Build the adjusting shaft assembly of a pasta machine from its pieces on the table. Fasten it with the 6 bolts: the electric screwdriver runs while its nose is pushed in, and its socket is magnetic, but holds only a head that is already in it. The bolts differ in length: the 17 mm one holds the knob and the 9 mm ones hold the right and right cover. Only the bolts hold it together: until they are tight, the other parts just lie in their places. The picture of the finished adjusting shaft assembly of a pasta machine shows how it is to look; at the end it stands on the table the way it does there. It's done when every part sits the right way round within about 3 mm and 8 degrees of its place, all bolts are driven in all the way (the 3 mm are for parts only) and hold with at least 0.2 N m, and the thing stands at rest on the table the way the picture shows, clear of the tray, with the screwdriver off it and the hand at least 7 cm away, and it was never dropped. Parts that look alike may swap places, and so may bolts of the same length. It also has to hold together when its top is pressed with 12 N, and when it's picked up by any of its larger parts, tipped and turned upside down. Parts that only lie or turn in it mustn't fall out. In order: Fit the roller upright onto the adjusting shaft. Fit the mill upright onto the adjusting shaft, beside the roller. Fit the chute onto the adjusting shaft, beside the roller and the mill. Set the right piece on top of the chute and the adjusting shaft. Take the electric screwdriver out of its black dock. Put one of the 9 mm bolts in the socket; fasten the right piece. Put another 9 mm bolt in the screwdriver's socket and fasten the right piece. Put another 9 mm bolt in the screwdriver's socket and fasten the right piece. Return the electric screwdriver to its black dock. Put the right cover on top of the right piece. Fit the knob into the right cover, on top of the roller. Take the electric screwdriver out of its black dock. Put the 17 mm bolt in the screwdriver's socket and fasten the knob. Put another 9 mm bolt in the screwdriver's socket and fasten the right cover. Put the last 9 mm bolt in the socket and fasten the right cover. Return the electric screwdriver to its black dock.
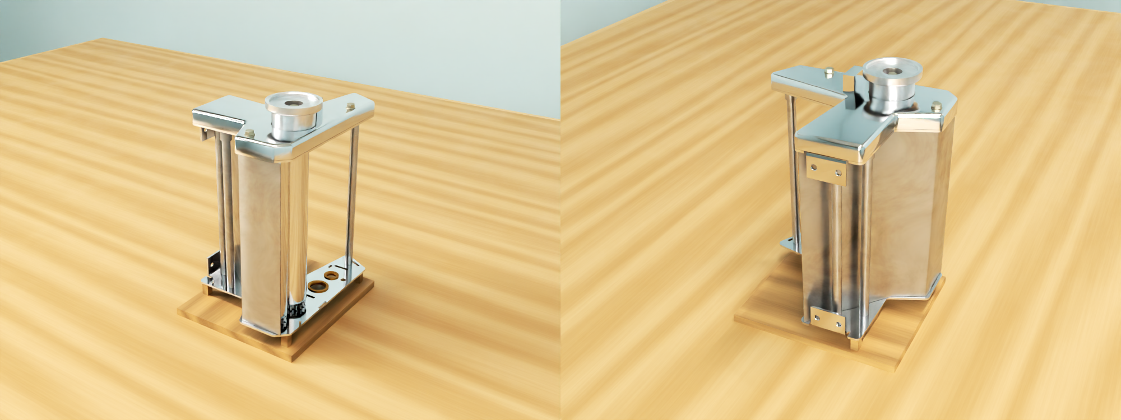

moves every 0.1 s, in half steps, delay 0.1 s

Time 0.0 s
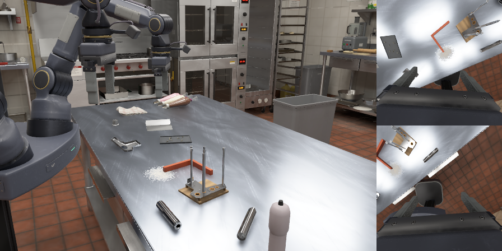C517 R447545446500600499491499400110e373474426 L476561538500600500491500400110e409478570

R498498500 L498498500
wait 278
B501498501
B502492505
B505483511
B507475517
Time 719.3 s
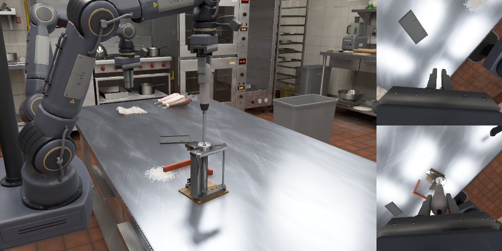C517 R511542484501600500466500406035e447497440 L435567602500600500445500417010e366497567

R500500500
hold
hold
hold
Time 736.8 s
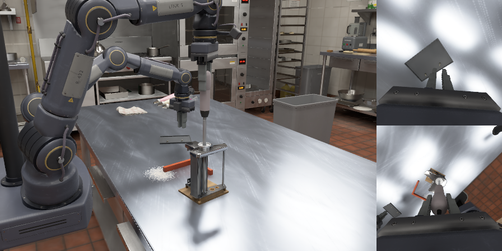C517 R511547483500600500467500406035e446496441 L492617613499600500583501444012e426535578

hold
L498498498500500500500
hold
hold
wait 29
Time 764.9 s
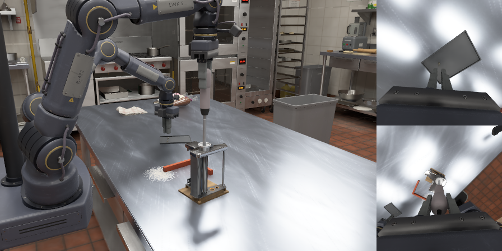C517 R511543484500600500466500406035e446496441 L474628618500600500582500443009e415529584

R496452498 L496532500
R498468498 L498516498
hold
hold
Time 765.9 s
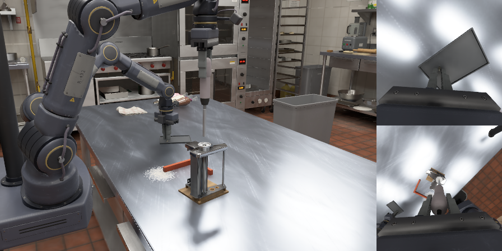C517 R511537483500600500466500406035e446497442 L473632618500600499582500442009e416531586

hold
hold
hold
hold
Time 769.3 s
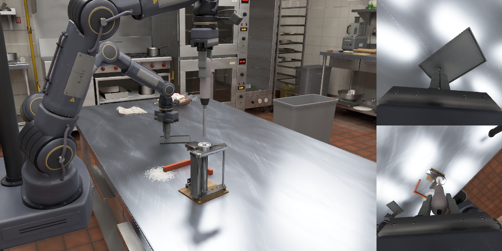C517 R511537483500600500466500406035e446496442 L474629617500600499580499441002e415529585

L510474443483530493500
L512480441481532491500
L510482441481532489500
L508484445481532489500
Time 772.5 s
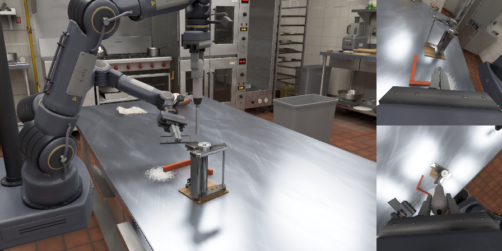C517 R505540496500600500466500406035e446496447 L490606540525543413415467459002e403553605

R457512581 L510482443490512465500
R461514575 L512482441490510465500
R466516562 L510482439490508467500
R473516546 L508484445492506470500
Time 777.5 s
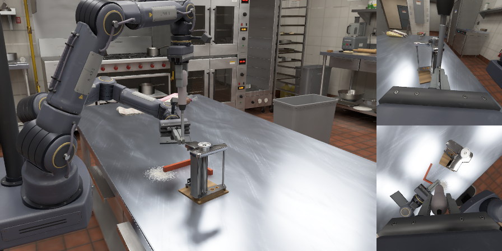C517 R494551521500600500467500406035e446498459 L493600521527521406404500472002e407568606

R498498498
hold
R498498498
hold
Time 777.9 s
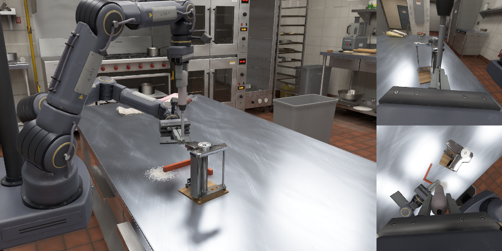C517 R494551521500600500467500406035e446498459 L493600521527521406404500472002e407568606

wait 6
R498498498
hold
hold
R500498498
hold
hold
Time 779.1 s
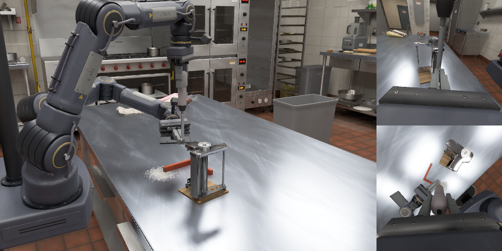C517 R494552521500600500467500406035e446498459 L493600521527521406404500472002e407568606

R498498498
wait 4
R498498498
hold
hold
hold
R498498498
hold
hold
R498500498
hold
R498498498
hold
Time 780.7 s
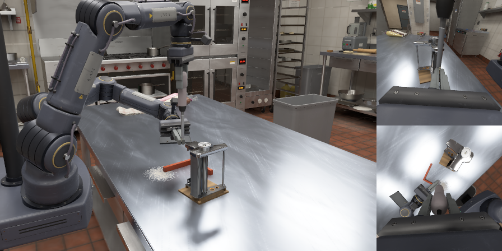C517 R494552521501600500467500406035e446498459 L493601521527521406404500472002e407568606

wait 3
R498498496e496500506
R495500492
R489500491
R490500495
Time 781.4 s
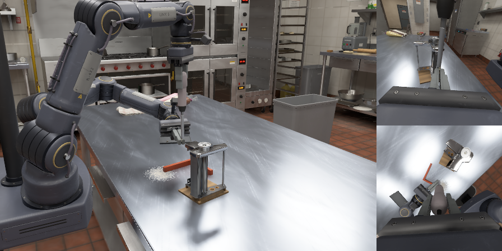C517 R494552521501600500467500406035e445498459 L493601521527521406404500472002e407568606

R494500500
R500500504
R504500506
R506498502
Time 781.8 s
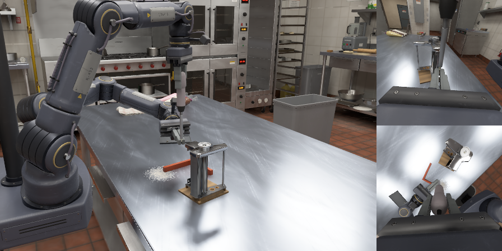C517 R493552521500600499467500406035e445498459 L493601521527521406404500472002e407568606

R506498496
R501498492
R497498492 L498496498
R492500495
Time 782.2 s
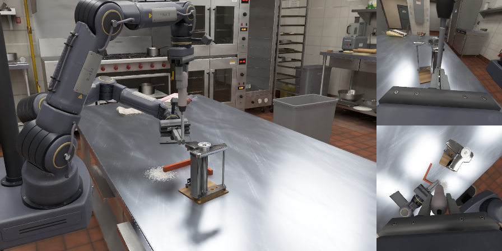C517 R494552521500600500467500406035e445498459 L493601521527521406404500472002e407568606

R490500497
R494500500
R500500504
R502500502
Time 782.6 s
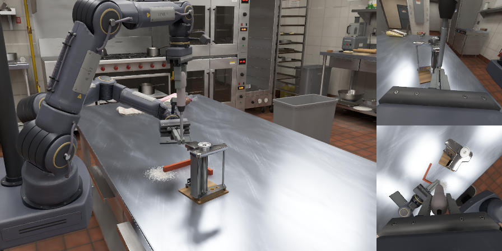C517 R493552521501600500467500406035e444497458 L493601521527522406404500472002e407568606

R500500498502496500500
R498500496502468500500
R498500498500436500500
R498500500500418500500
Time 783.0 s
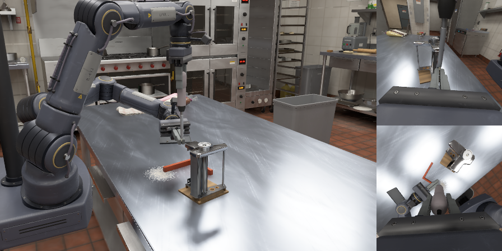C517 R493552521500600500488500401035e446498458 L493601521527522406404500472002e407568606

R498500498500412500500
R498500498500412500500
R498500498500412500500
R498500498500412500500
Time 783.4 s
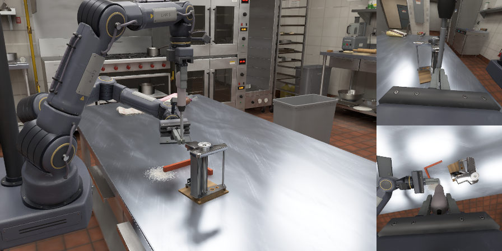C517 R493552521500600500542500409035e448499457 L493601521527522406404500472002e407568606

R498500496500418500500
R498500496500452500500
R500502496500490500500
R498502498500518500500
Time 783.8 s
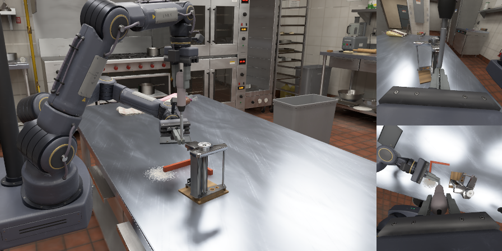C517 R493552521500600501577500436035e450499455 L493601521527522406404500472001e407568606

R498500498500526500500
R498500498500514500500
R498500496500498500500
hold
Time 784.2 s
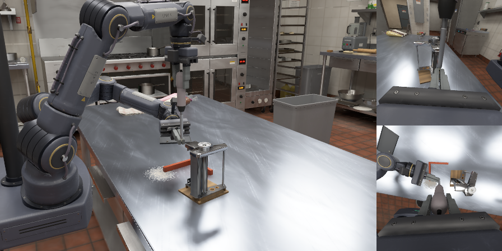C517 R493552521500600501570501428035e449499456 L493601521527522406404500472002e407568606

hold
R498502498498500500500
hold
hold
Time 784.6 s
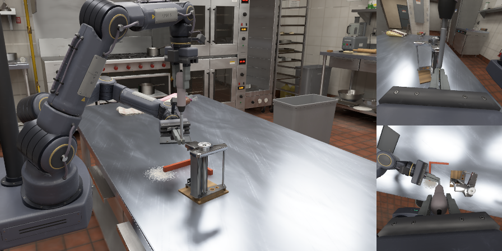C517 R493553521500600501571501430035e449499455 L493601521527522406404500472002e407568606

R498498498
hold
R498498500498522500500
R498498500500554500500
R498498500500578500500
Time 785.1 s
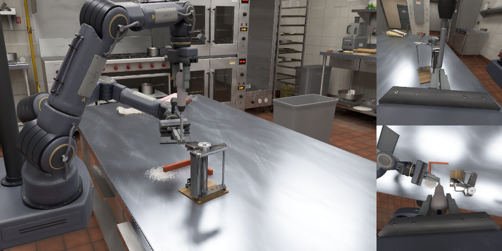C517 R493552521500600500567500426035e449499456 L493600521527521406404500472002e407568606

R498498498500588500500
R496500498500588500500
R496500498500590500500
R496498498498590500500
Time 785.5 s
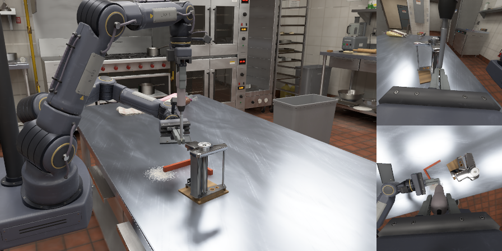C517 R493552521500600501516501401035e447498457 L493600521527521406404500472002e407568606

R498498500498588500500
R498496498500560500500
R498498498500522500500
R498498496500488500500
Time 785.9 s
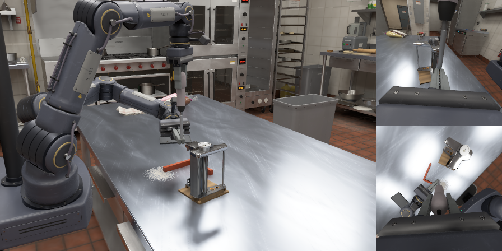C517 R493553521501600500460500408035e444498459 L493600521527521406404500472002e407568606

R500498498500474500500
hold
R500496496498498500500
R498496496498506500500
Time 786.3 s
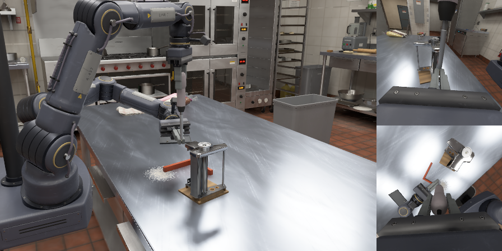C517 R493553521500600500469500405035e445498459 L493600521527521406404500472002e407568606

hold
hold
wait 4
L498500500500500500515
L498500498502500500508
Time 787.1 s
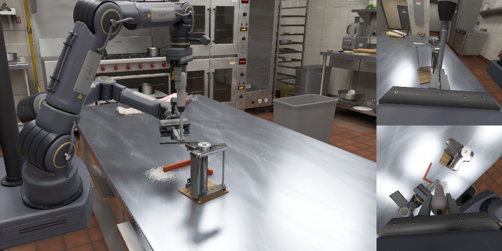C517 R493553521500600500467500406035e445498459 L493600521527521406404500472002e407568606

R498498498
hold
hold
R498496498
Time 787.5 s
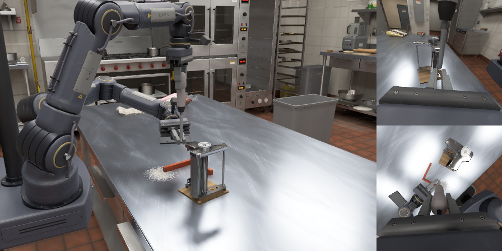C517 R493553521500600499467499406035e445498459 L493601521527522406404500472010e407568606

R498496498502500500500
R500482498 L491494515502500502500
R500462496 L481486539506498506500
R505442490 L464478563513498511500
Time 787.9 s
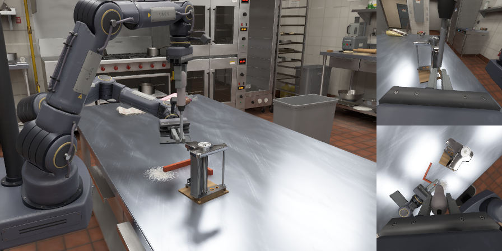C517 R493551521500600500467500406035e445498459 L492600523527523406404499472010e407567606

R513434481 L449472572519496519500
R528440468 L445470574526494524500
R539456457 L445470570528494526500
R552472442 L448472566530494526500
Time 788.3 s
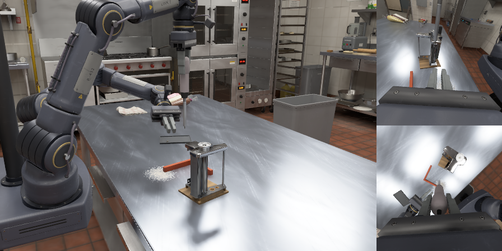C517 R497539517500600500467500406035e446498460 L483595538526540412406491468010e396552608

R562484432 L452476559530492526500
R567490427 L454476557528490524500
R569496425 L454476555528490524500
R565500429 L454476555530490522500
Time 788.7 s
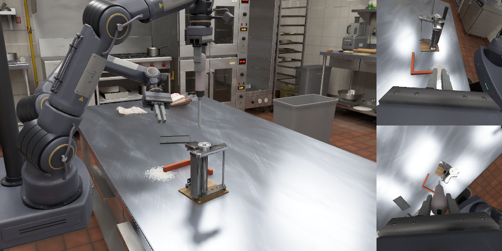C517 R512536502500600500467500406035e452501456 L472589553522563426412481457010e384528601

R562502432 L454476557530488522500
R549510447 L456476555530488522500
R535520460 L456476557530488522500
R522530474 L456474557531486520500
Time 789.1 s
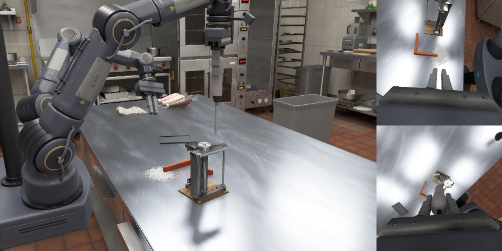C517 R522538491500600500467500406035e456503454 L464585563518579441418478447010e379518595

R507532487 L454474559531486520500
R500522496 L452472557531486518500
R498508498 L452472559531484518500
L450472564531482516500
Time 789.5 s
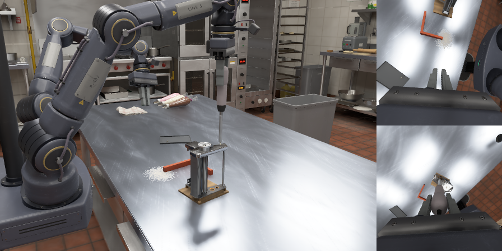C517 R524544489500600500467500406035e457503452 L455580576512591461427481434010e373509587

L450470565531484516500
L447468570531484514500
L443466572533484514500
L443464572531484512500
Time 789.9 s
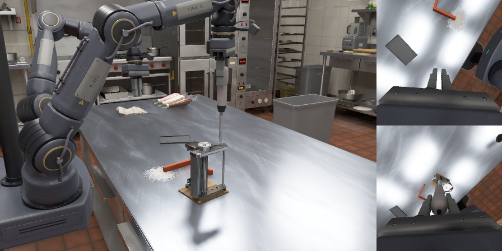C517 R524544489500600500467500406035e457503452 L445574590505598483438490423010e368503579

L447462570527486510500
L459472551518490507500
L480486523
L494496502
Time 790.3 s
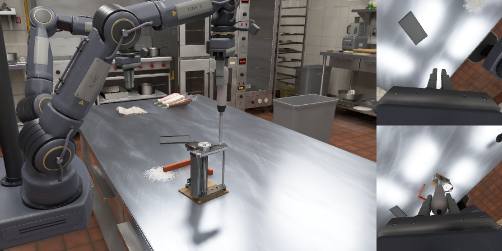C517 R524544489500600500467500406035e457503452 L435567602500600500445500417010e363499573

hold
hold
hold
hold
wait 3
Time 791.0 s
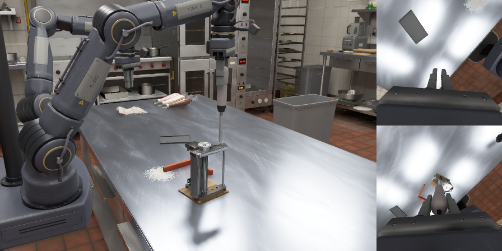C517 R524544489500600500467500406035e457503452 L435567602500600500445500417010e363499573

hold
hold
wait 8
R498498498
R498500498
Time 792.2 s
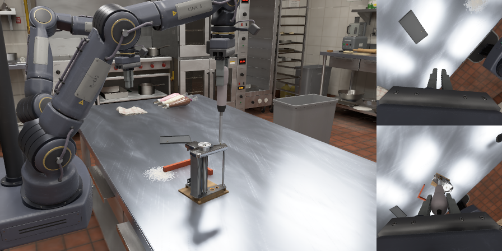C517 R524544489500600500467500406035e457503452 L435567602500600500445500417010e363499573

R498502498
R498502498
hold
R498498496
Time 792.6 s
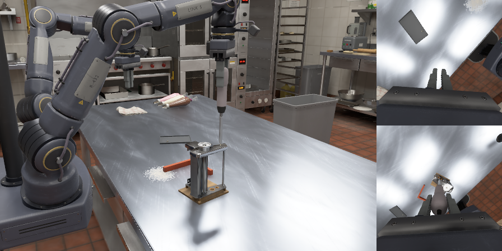C517 R524545489500600500467500406035e457503451 L435567602500600500445500417010e363499573

hold
R498498498
hold
hold
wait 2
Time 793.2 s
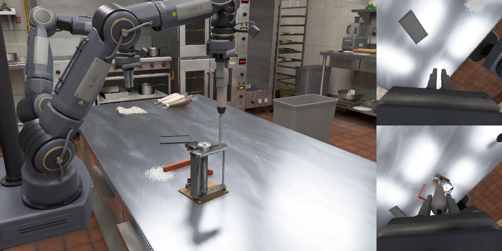C517 R524545489500600500467500406035e457503451 L435567602500600500445500417010e363499573

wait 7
R498498498
R498500498
hold
R500500498
hold
hold
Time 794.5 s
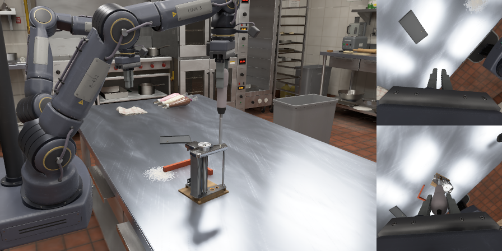C517 R524546489500600500467500406035e457503451 L435567602500600500445500417010e363499573

R496498500
R494500498
R496500496
R498498494
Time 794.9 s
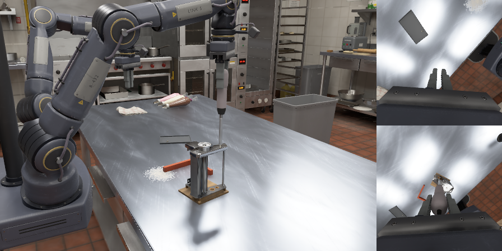C517 R524546489500600500467500406035e456503451 L435567602500600500445500417010e363499573

R502498496
R502500500
R500500502
R496500502
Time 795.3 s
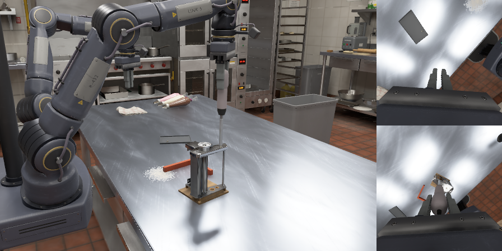C517 R524547488500600500467500406035e457503451 L435567602500600500445500417010e363499573

R494498498
R494498496
R498500494
hold
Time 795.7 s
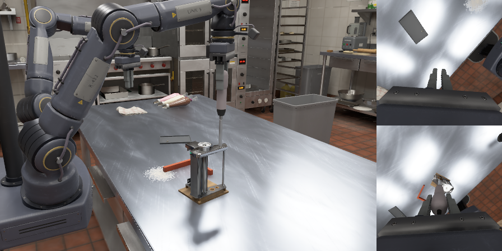C517 R524547489500600500467500406035e456502451 L435567602500600500445500417010e363499573

R502500498
R502500500
R498500502
hold
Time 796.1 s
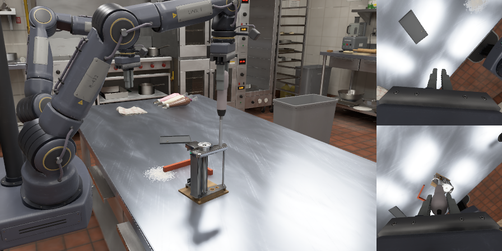C517 R524547488499600500467500406035e457503451 L435567602500600500445500417010e363499573

R496500498
R498500496
hold
hold
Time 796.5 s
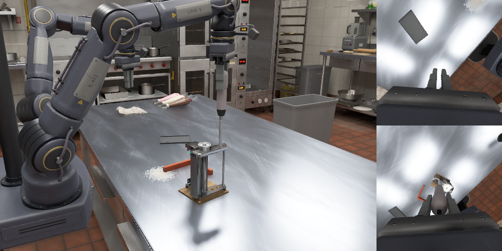C517 R524547489500600500467500406035e456503451 L435567602500600500445500417010e363499573

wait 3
R500502498
R500506498
hold
R498506498
hold
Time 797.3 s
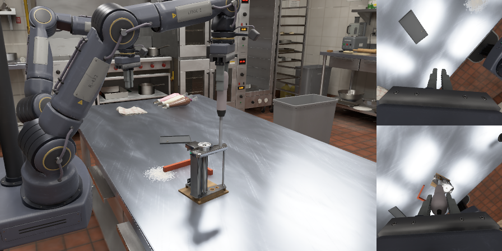C517 R524548489500600500467500406035e456503451 L435567602500600500445500417010e363499573

R498506498
R500506498
R500506498
R500506498
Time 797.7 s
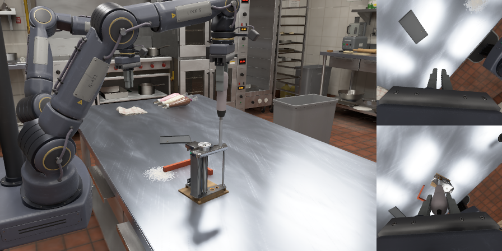C517 R524548489500600500467500406035e456503451 L435567602500600500445500417010e363499573

R498508498
hold
hold
R500506498
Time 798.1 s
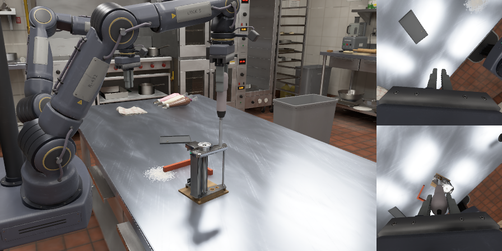C517 R524548489500600500467500406035e456502450 L435567602500600500445500417010e363499573

hold
hold
R500508498
hold
